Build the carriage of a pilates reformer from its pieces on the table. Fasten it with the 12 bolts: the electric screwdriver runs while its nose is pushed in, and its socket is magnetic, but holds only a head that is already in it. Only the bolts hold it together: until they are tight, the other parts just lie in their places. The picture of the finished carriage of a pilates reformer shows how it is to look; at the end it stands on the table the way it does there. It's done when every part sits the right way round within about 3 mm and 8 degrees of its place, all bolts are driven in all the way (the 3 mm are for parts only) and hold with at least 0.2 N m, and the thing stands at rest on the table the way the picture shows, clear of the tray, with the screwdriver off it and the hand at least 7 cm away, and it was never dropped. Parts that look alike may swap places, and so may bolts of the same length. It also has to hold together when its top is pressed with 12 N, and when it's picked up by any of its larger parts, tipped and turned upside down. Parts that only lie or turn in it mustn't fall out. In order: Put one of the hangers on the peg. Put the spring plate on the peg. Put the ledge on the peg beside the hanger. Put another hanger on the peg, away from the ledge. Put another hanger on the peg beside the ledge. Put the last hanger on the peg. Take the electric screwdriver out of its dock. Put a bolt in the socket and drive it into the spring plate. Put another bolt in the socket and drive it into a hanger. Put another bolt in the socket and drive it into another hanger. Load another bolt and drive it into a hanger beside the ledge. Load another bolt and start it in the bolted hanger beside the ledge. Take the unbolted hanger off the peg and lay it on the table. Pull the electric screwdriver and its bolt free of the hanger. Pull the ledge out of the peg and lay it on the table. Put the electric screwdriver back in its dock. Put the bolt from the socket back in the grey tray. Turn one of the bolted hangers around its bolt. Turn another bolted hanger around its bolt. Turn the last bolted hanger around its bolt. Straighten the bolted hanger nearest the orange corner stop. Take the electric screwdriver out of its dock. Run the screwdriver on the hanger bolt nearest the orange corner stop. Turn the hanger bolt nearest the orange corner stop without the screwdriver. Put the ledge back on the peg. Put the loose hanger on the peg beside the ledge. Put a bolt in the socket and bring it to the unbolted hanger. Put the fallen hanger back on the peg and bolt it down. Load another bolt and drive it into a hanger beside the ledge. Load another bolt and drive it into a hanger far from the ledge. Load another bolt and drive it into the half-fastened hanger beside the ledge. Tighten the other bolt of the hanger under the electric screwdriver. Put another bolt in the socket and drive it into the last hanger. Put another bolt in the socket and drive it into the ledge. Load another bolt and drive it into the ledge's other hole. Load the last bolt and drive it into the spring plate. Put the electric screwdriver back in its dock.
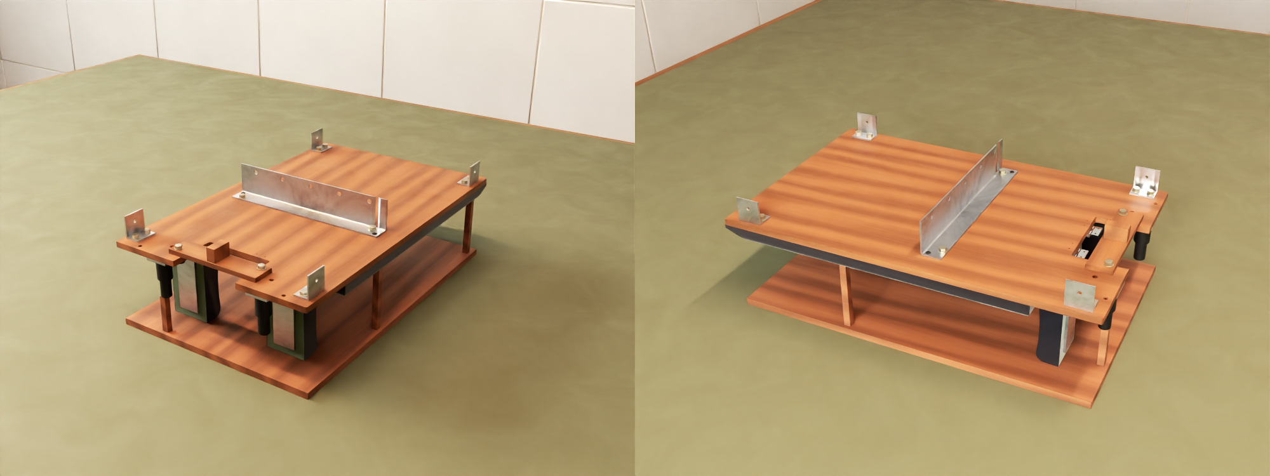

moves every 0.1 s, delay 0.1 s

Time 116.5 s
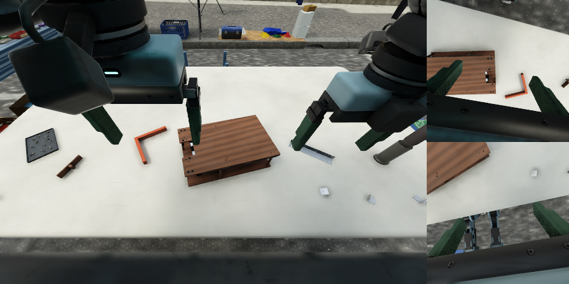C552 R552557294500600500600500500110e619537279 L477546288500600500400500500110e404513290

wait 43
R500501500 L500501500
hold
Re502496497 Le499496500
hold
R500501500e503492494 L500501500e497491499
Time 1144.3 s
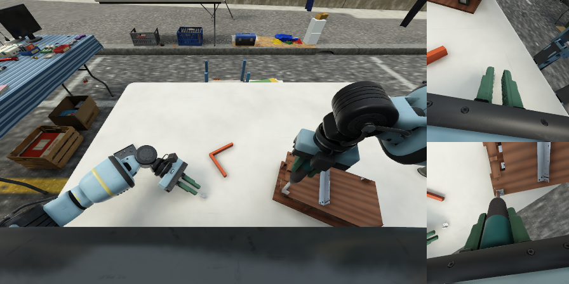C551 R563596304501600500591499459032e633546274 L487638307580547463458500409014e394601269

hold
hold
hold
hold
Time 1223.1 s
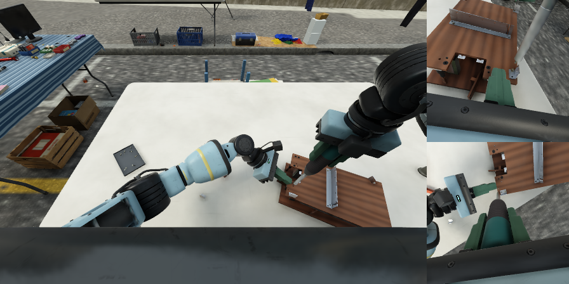C551 R568581304499600503591502459032e636542269 L568626310580547463458500409000e459596288

hold
hold
hold
hold
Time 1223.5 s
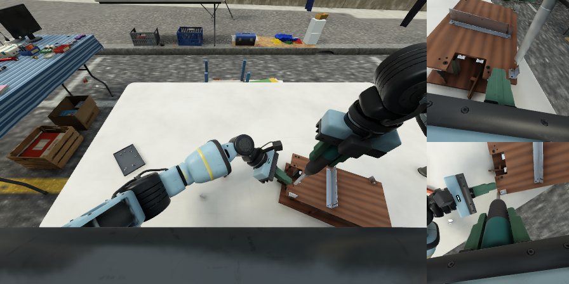C551 R568581304499600503591502459032e636542269 L568626310580547463458500409000e459596288

hold
hold
hold
hold
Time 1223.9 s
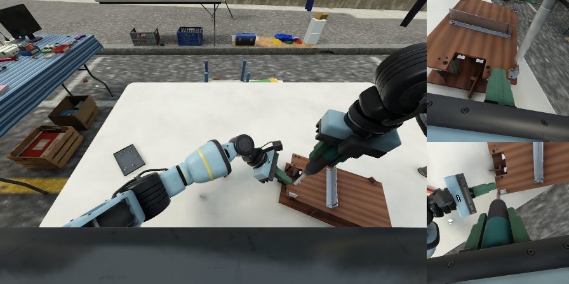C551 R568581304499600503591502459032e636542269 L568626310580547463458500409000e459596288

hold
hold
hold
hold
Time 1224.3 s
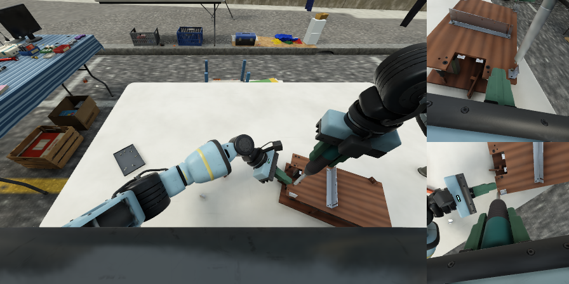C551 R568581304499600503591502459032e636542269 L568626310580547463458500409000e459596288

hold
hold
hold
hold
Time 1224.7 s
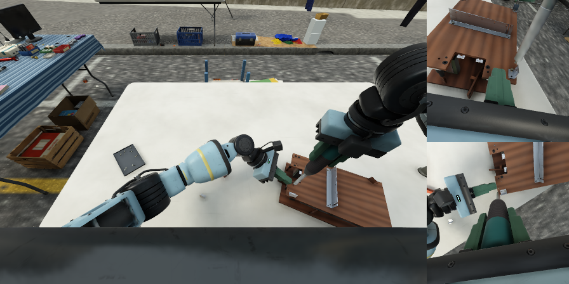C551 R568581304499600503591502459032e636542269 L568626310580547463458500409000e459596288

hold
hold
hold
hold
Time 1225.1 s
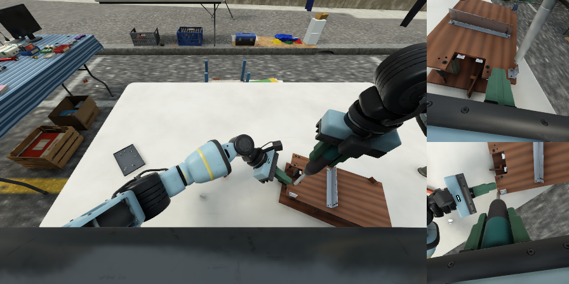C551 R568581304499600503591502459032e636542269 L568626310580547463458500409000e459596288

hold
hold
hold
hold
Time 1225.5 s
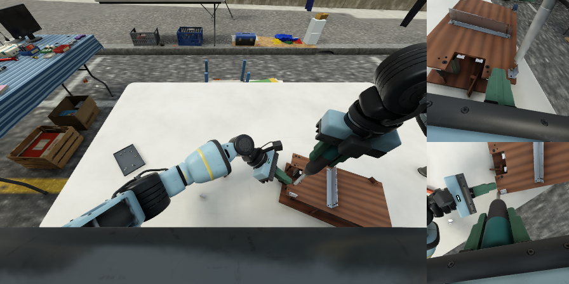C551 R568581304499600503591502459032e636542269 L568626310580547463458500409000e459596288

hold
hold
hold
hold
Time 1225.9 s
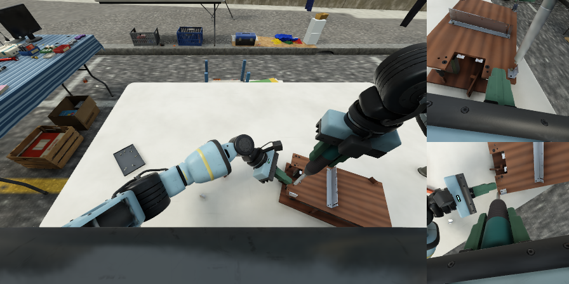C551 R568581304499600503591502459032e636542269 L568626310580547463458500409000e459596288

hold
hold
hold
hold
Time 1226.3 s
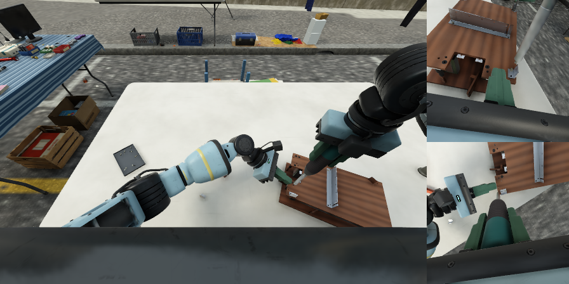C551 R568581304499600503591502459032e636542269 L568626310580547463458500409000e459596288

hold
hold
hold
hold
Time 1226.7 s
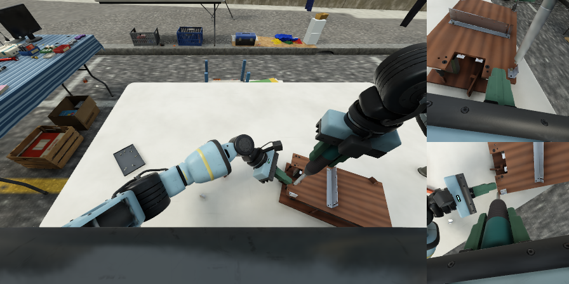C551 R568581304499600503591502459032e636542269 L568626310580547463458500409000e459596288

hold
hold
hold
hold
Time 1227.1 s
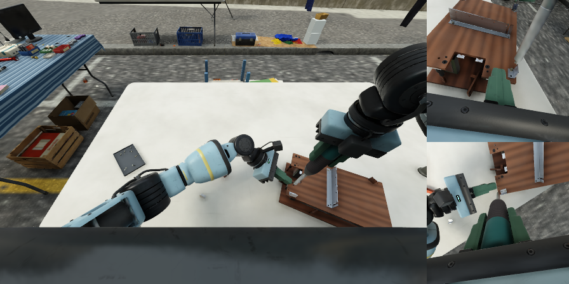C551 R568581304499600503591502459032e636542269 L568626310580547463458500409000e459596288

hold
hold
hold
hold
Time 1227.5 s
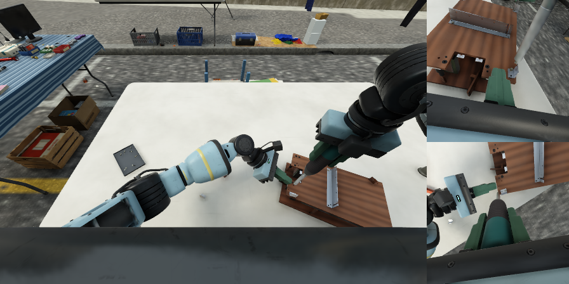C551 R568581304499600503591502459032e636542269 L568626310580547463458500409000e459596288

hold
hold
hold
hold
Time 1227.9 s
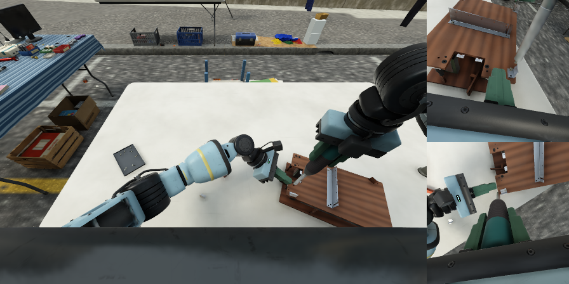C551 R568581304499600503591502459032e636542269 L568626310580547463458500409000e459596288

hold
hold
hold
hold
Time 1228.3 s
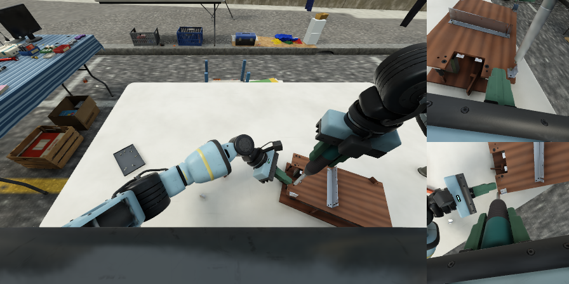C551 R568581304499600503591502459032e636542269 L568626310580547463458500409000e459596288

hold
hold
hold
hold
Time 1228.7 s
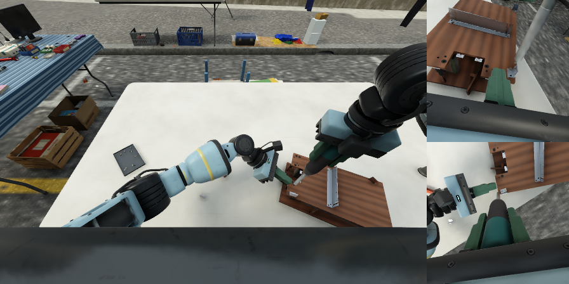C551 R568581304499600503591502459032e636542269 L568626310580547463458500409000e459596288

hold
hold
hold
hold
